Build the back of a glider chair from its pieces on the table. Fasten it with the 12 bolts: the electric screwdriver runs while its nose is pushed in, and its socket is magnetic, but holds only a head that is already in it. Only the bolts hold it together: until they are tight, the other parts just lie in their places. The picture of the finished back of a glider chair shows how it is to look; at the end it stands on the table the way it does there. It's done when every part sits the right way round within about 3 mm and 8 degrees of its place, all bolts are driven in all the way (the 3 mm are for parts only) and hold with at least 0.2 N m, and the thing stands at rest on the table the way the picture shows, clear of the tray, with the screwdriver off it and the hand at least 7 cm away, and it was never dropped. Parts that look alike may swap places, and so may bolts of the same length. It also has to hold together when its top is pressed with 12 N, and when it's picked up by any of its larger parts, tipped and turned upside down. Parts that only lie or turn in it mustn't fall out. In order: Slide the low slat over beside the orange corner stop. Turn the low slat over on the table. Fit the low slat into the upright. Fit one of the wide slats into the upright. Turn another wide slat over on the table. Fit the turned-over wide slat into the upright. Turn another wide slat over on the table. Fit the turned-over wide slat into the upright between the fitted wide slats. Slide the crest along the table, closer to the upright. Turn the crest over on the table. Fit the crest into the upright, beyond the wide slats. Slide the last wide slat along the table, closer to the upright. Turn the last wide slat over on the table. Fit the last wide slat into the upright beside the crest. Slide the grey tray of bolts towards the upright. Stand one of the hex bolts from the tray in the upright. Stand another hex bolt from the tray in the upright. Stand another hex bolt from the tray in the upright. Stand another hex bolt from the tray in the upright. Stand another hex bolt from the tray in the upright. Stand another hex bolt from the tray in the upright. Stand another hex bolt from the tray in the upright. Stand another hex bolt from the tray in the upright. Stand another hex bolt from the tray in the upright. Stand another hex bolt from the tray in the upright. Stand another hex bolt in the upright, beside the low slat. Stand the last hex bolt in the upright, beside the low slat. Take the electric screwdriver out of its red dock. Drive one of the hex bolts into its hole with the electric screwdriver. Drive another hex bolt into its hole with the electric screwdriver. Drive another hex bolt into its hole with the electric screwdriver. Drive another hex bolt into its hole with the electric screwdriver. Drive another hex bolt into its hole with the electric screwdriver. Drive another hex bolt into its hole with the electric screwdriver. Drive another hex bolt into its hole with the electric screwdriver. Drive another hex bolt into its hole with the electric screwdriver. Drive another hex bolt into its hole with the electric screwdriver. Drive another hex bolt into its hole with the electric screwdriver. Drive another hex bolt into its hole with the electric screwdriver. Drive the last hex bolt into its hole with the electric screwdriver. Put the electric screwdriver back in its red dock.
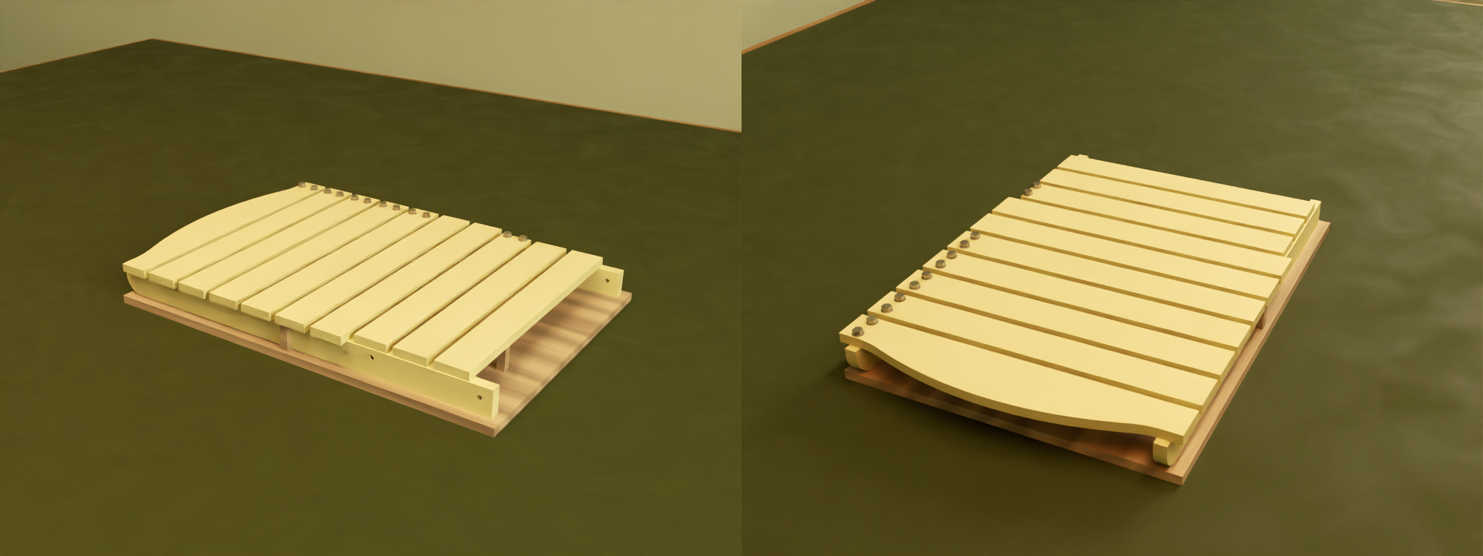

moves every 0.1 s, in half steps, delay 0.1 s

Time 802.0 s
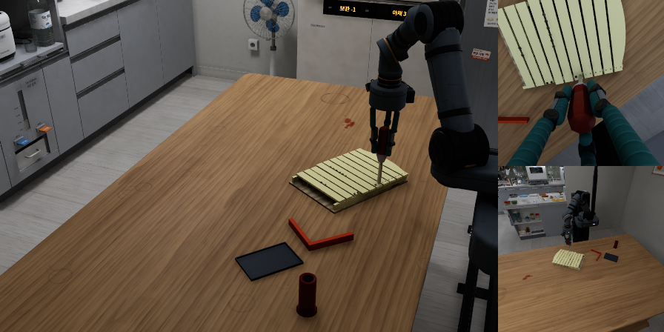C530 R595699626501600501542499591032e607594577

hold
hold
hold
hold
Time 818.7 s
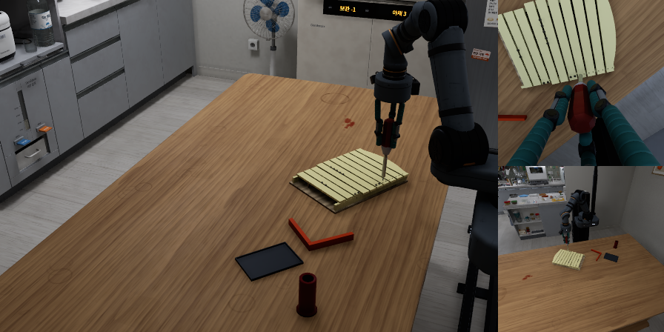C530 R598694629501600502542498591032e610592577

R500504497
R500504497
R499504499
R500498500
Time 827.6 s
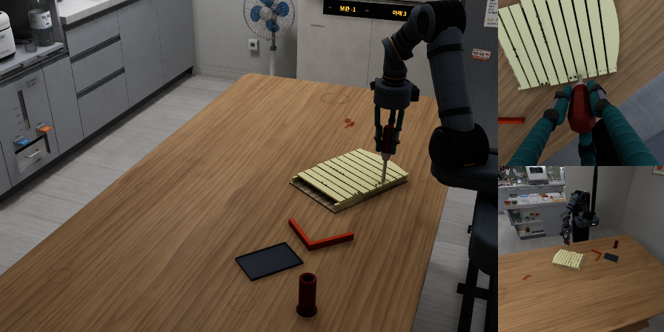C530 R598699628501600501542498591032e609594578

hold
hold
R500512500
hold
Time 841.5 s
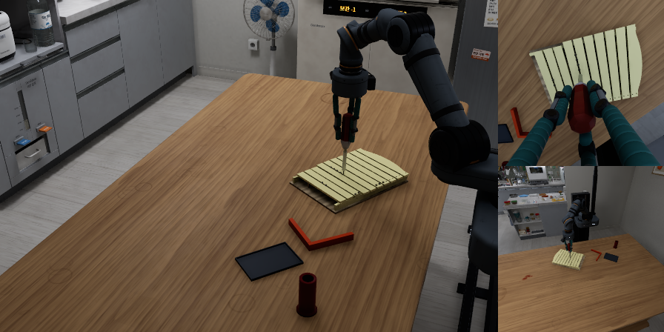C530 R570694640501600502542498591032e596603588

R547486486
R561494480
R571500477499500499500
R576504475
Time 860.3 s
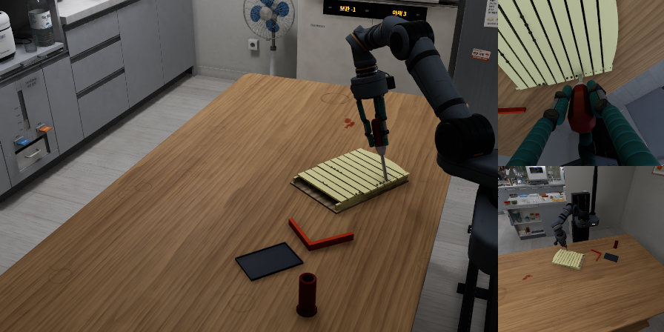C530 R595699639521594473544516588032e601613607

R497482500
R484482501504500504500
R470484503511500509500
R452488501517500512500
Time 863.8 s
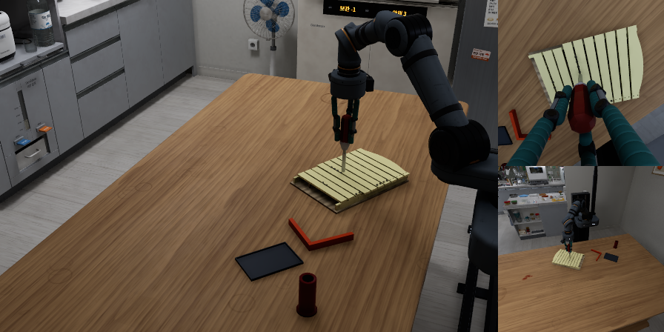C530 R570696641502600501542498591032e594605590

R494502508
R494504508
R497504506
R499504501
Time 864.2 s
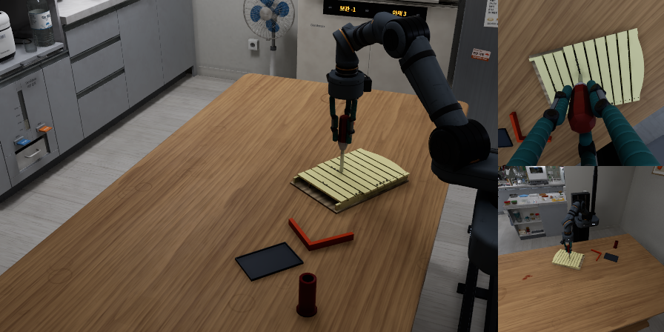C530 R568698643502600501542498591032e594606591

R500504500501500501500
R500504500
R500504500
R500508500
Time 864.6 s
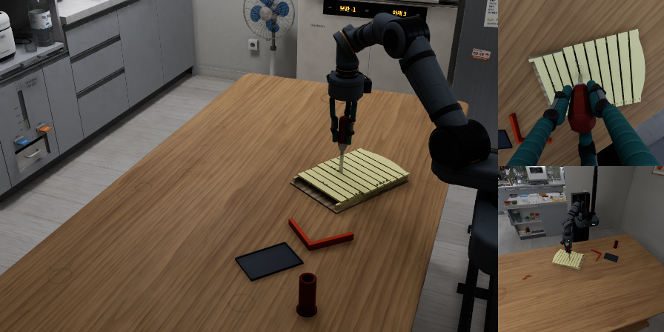C530 R568698643501600502542498591032e594607592

R500510500
hold
R500508500
hold
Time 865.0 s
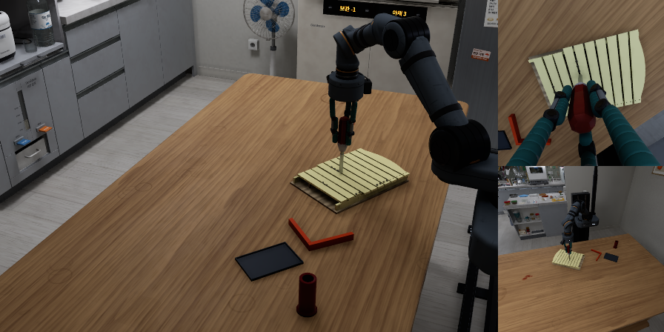C530 R568699643501600502542498591032e594607592

hold
R499508499
hold
hold
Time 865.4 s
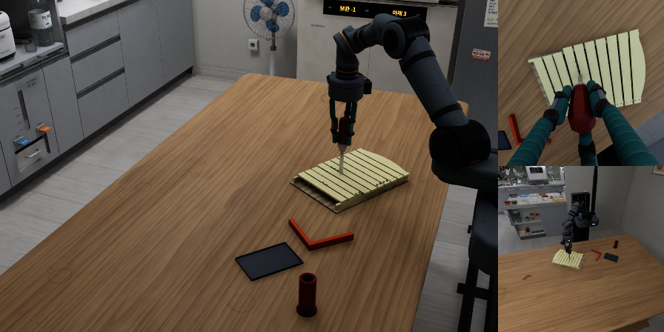C530 R568699643501600502542498591032e594607592

hold
hold
hold
hold
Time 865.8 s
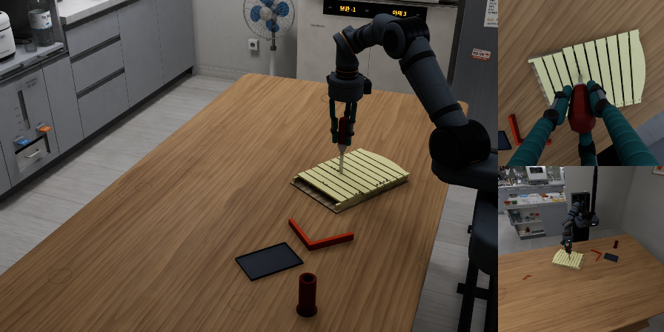C530 R568699643501600502542498591032e593607592

R500506500
R499504499
R500500497
R501496499
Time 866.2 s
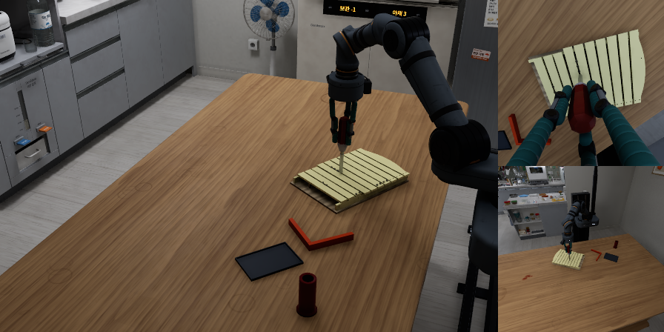C530 R568699643501600502542498591032e594607592

R501492499
R500486500
R501482499
R501482499
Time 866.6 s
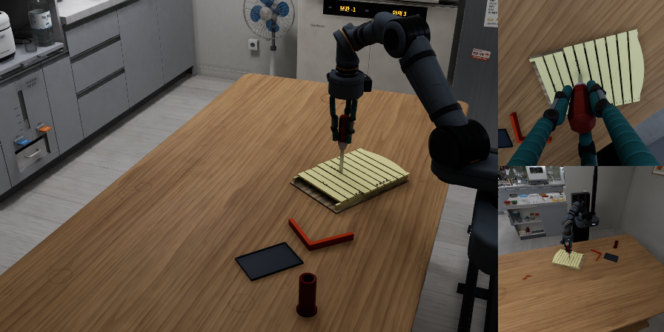C530 R568697643501600502542498591032e594606591

R503486497
R503488494
R506492492
R507494490500498500500
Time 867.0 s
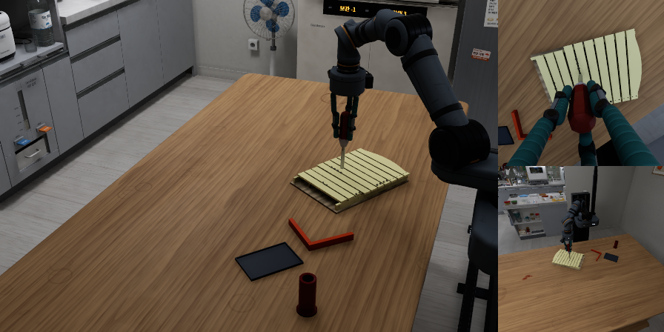C530 R569694642501600502542498591032e595605590

R509498492
R506498495
hold
hold
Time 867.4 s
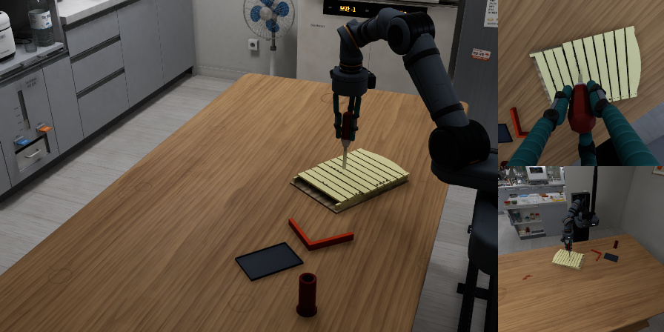C530 R570694640501600502542498591032e595603589

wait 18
R499500501
R497502503
R496506504
R497508506
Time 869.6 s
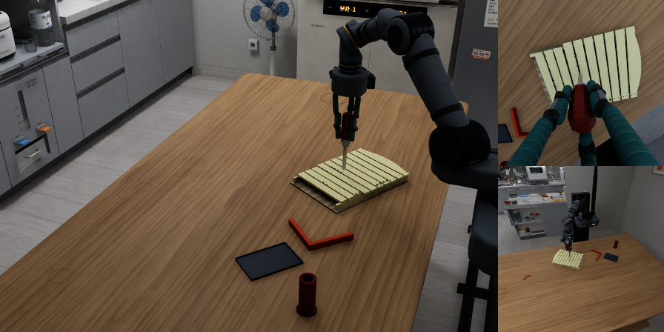C530 R570694641501600502542498591032e595604589

R496508507
R496508507
R494508505
R497506503
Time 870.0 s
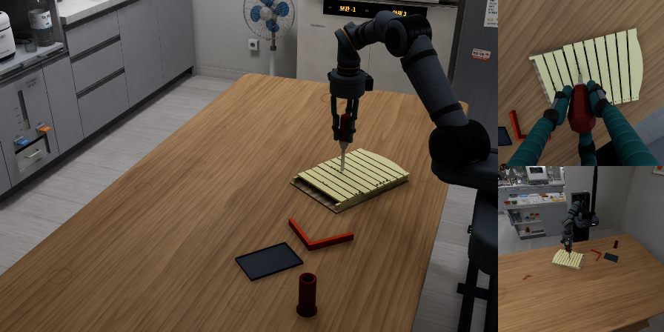C530 R569697642501600502541498591032e594606591

R499504501
R500504500
R500504500
R501506499
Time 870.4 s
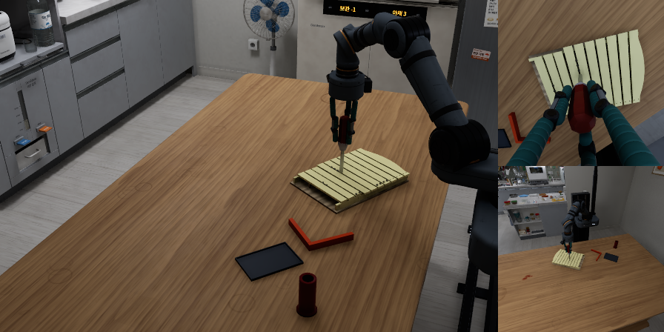C530 R569698643501600502542498591032e594606591

R500506500
R500508500
R500510500
R500510500
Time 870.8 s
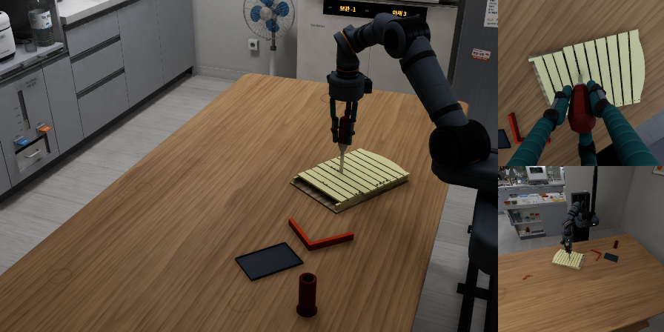C530 R569699643501600502541498591032e594607591

hold
hold
hold
hold
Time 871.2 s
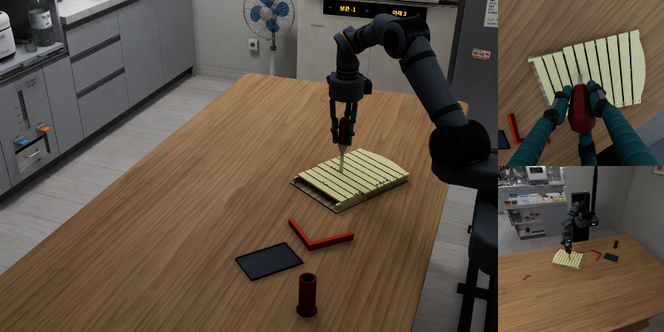C530 R569699643501600502541498591032e594607592

hold
hold
hold
hold
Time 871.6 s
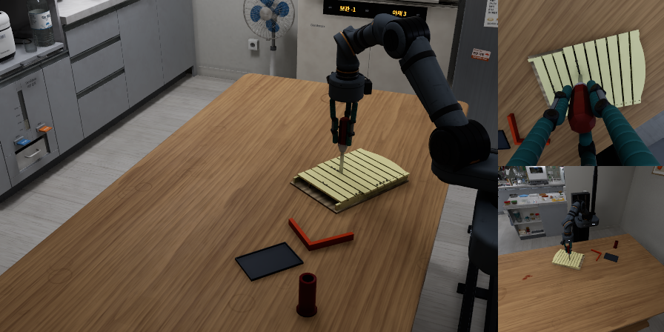C530 R569699643501600502541498591032e594607592

hold
hold
R501502499
R501498499
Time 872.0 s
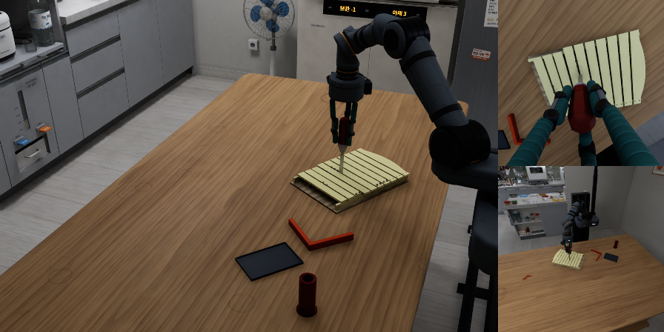C530 R569699643501600502541498591032e594607592

R501494499
R500486500
R499474501
R503470500
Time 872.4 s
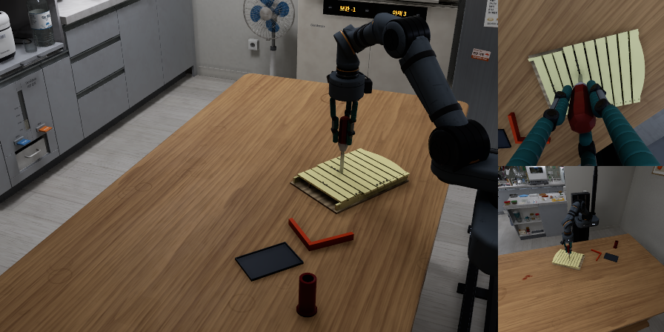C530 R569698643501600502542498591032e594606591

R514472498
R529478492
R550488486
R570496481
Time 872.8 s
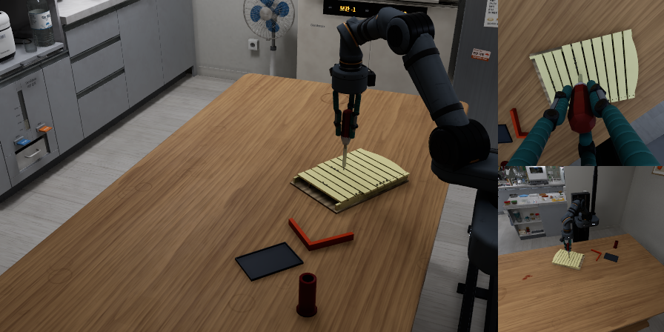C530 R572693642501600502541498591032e596603589

R581498478499500499500
R583500477
R583502480
R578500481
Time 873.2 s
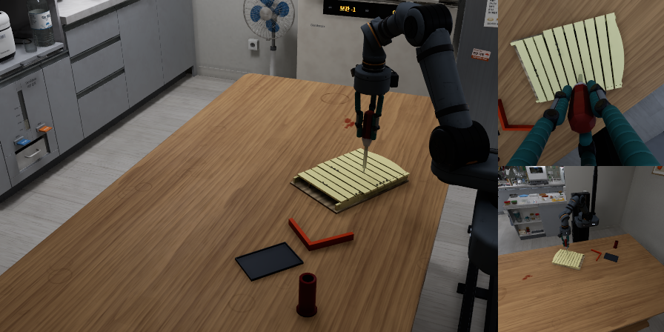C530 R588692638501600502541498591032e605597584

R567500483
R553502486
R533504491
R514504495
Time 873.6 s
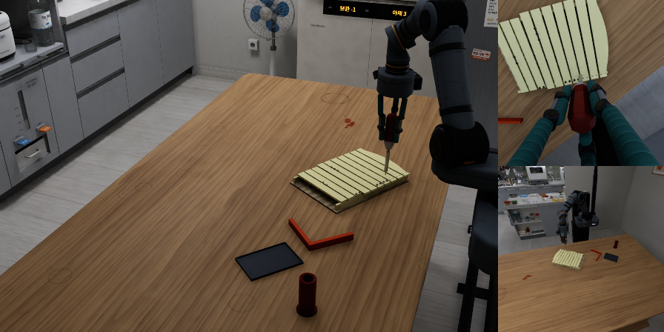C530 R602693634501600502542498591032e612593581

hold
R501500499
hold
hold
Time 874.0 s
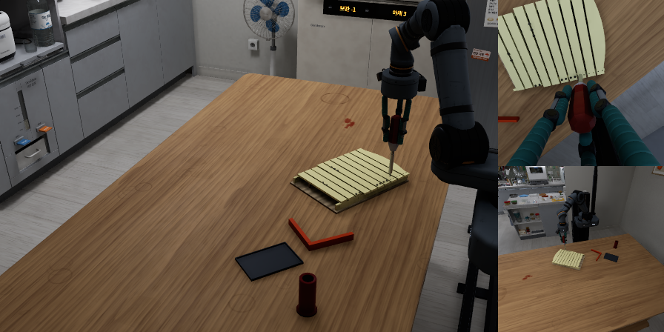C530 R604694634501600501542498591032e612593581

hold
hold
hold
hold
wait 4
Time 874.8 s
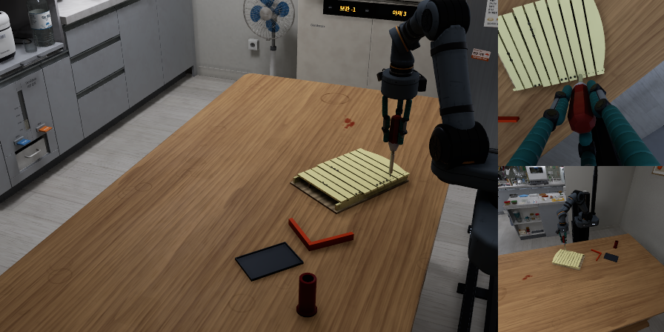C530 R604694634501600501542498591032e612593581

hold
hold
hold
hold
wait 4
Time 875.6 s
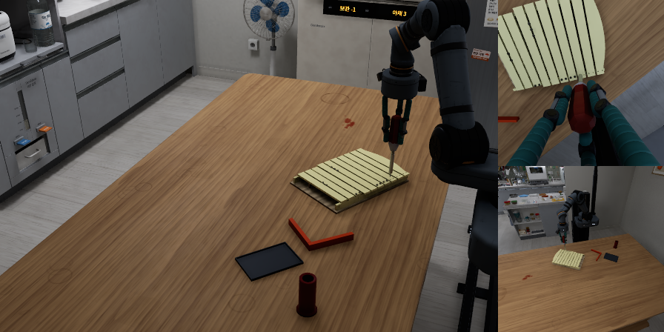C530 R604694634501600501542498591032e612593581

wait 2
R500500497
R499500496
R500500494
R502502496
R502502496
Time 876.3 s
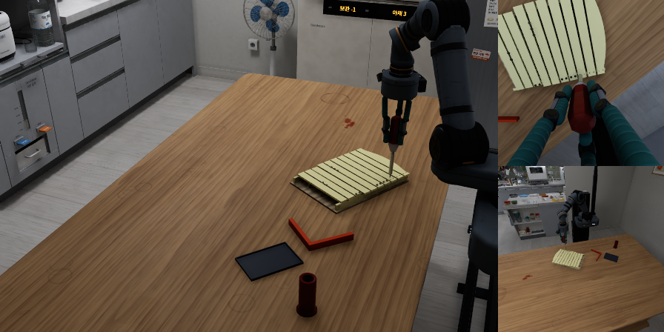C530 R604694633501600502542498591032e612593580

R500504497
hold
R500504500
R500504500
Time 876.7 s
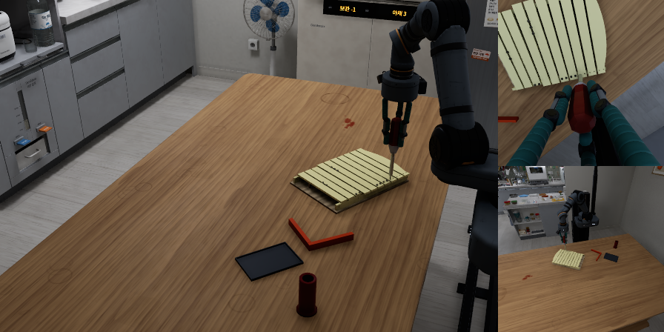C530 R604695632501600502542498591032e612593580

R500504500
R500498500
hold
hold
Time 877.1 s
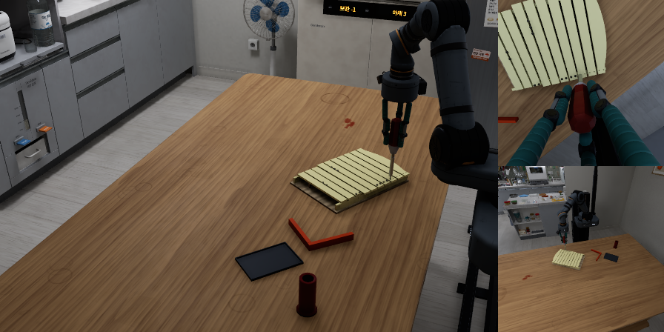C530 R604696632501600501542498591032e612593580

hold
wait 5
R501498499
hold
hold
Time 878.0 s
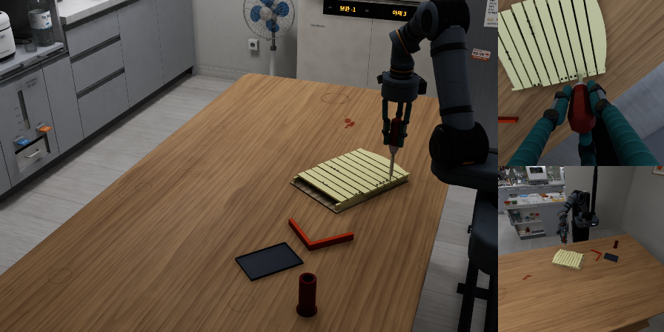C530 R605696632501600501542498591032e612593580

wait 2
R499500499
R499502499
R500504500
R501504501
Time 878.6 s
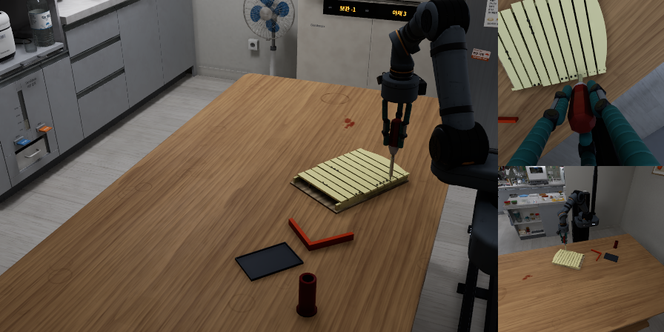C530 R604696632502600501542498591032e612593580

hold
R500500500
R501502499
hold
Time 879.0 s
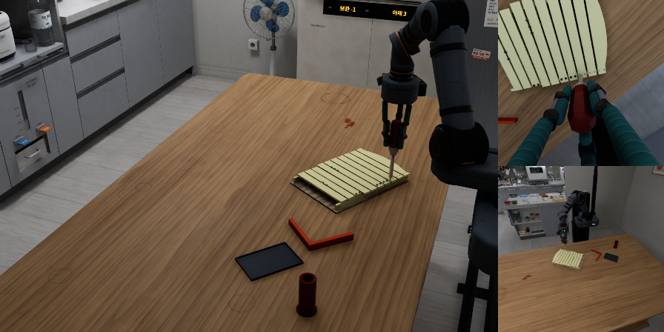C530 R605697632501600501542498591032e612594581

R499502499
R499504499
R500504500
R500498500
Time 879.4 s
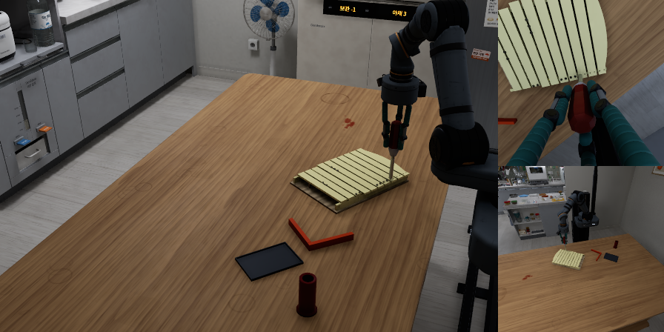C530 R605698632502600502542498591032e612594581

hold
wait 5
R500500500
R500504500
R500510500
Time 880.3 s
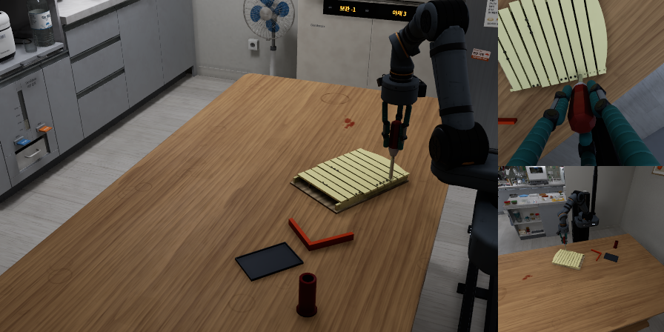C530 R605698632502600502542498591032e612594581

R500512500
R500510500
R500510500
R500510500
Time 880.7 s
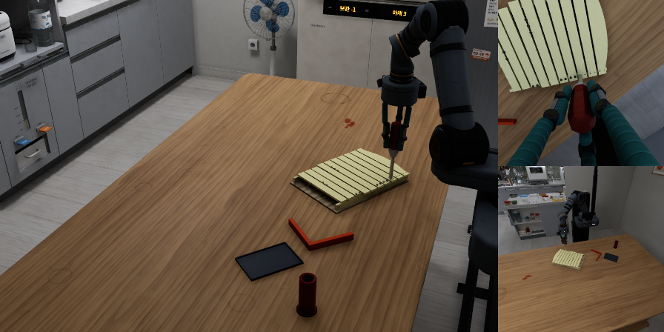C530 R605698632501600502542498591032e612594581

R500512500
hold
R500512500
R500514500
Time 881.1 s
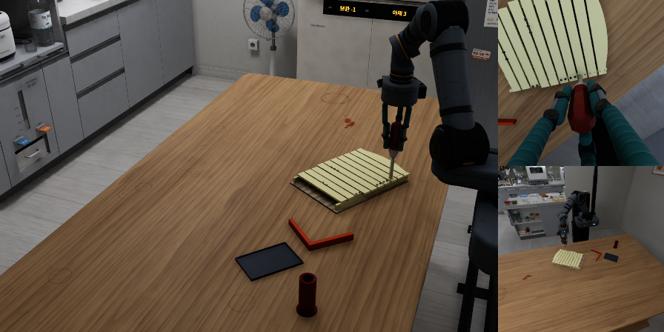C530 R605699632501600502542498591032e612594581

hold
hold
hold
hold
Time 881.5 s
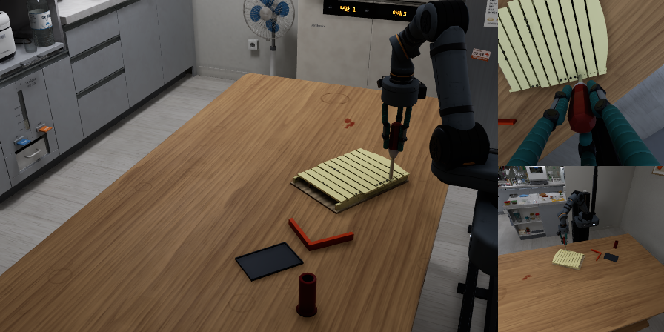C530 R605699632501600502542498591032e612594582

hold
R500514500
hold
hold
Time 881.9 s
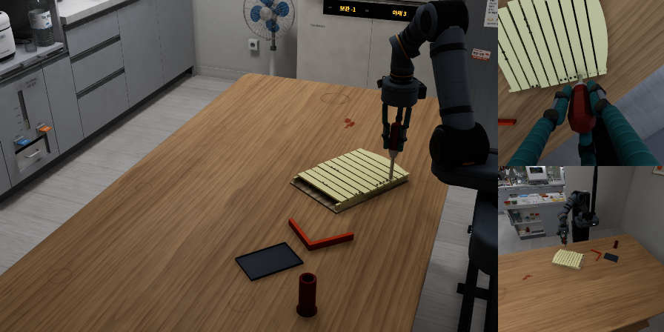C530 R605699632501600502542498591032e612594582

hold
hold
hold
hold
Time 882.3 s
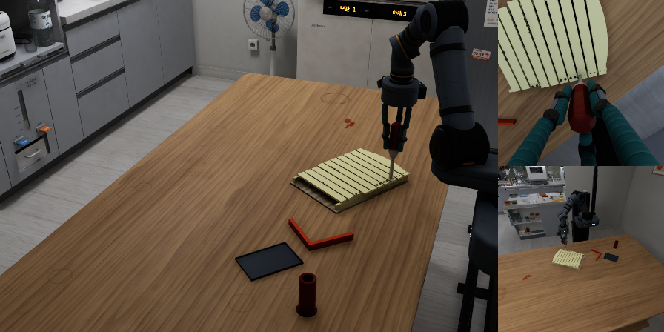C530 R605699632501600502542498591032e612594582

hold
hold
hold
hold
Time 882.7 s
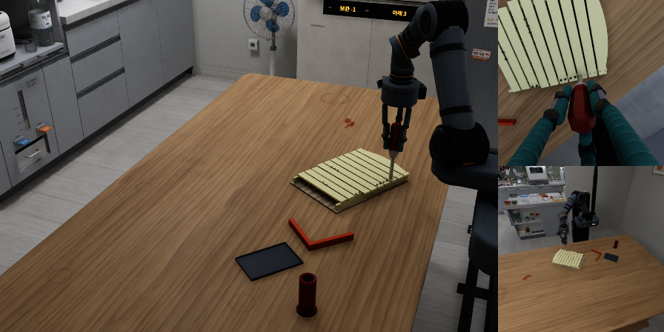C530 R605699632501600502542498591032e612594582

R500512500
R500514500
hold
hold
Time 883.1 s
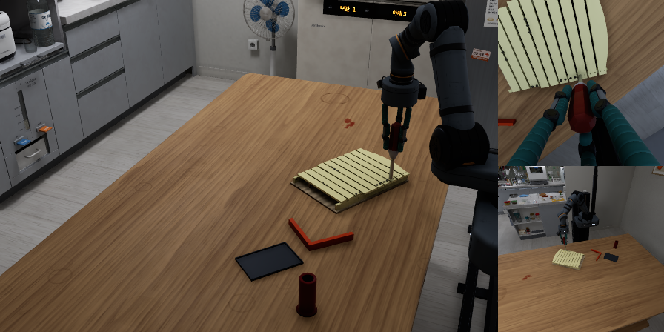C530 R605699632501600502542498591032e612594582

hold
R500514500
hold
hold
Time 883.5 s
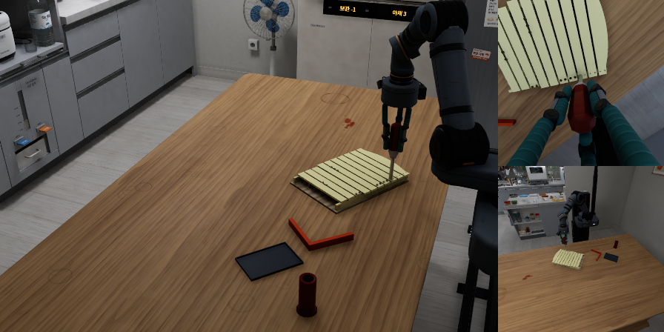C530 R605699632501600502542498591032e612595582

R500514500
hold
hold
R500514500
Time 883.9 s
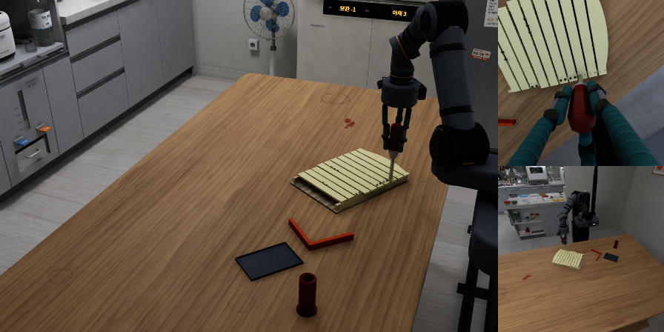C530 R605700632501600502542498591032e612595582

hold
hold
R500514500
hold
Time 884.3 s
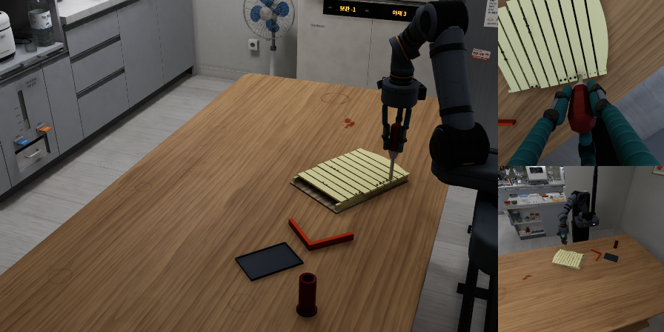C530 R605700632501600502542498591032e612595582

hold
R500514500
hold
hold
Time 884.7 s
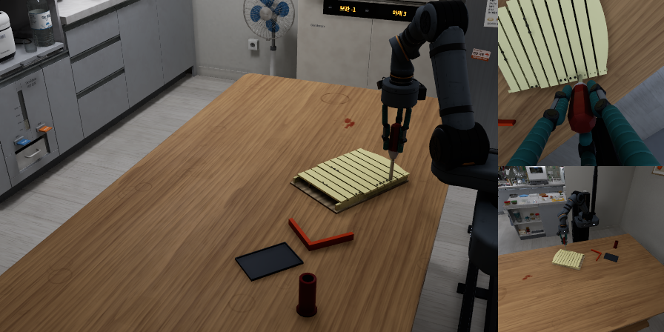C530 R605700632501600502541498591032e612595582

hold
hold
hold
hold
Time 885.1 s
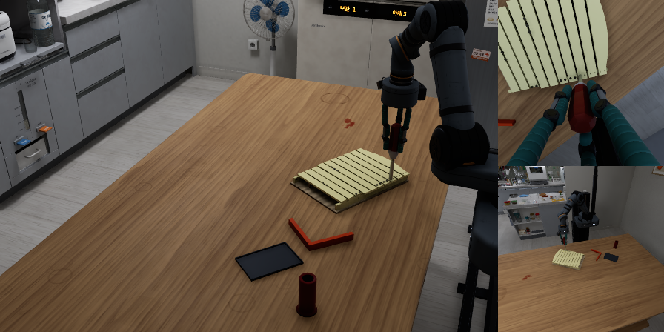C530 R605700632501600502542498591032e612595582

hold
hold
hold
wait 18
R500512500
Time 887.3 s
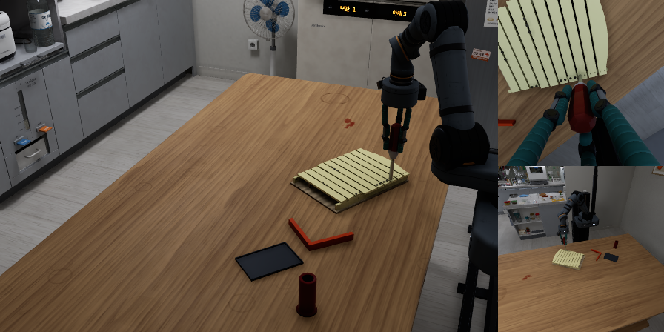C530 R605700632501600502542498591032e612595582

R500510500
R499504501
R497500503499500499500
R493500507493500496500
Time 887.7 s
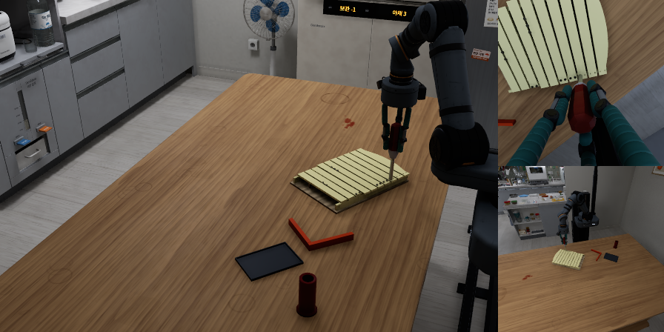C530 R605699632502600501542498591032e612595582

R491500511490500493500
R490502512487500493500
R488504514487500493500
R490504515487500493500
